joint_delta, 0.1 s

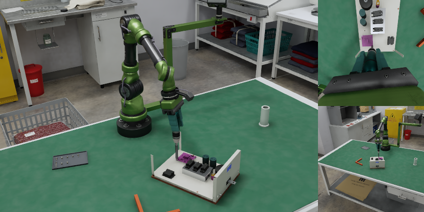R joints -26 2 -25 117 -8 61 125, 356 37 184, 15 11 -98, 58 -82 0, 31. Camera 1417 -569 905, -79 40 -46, 47 88 -4

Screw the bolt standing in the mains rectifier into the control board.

R502503499506506490498469
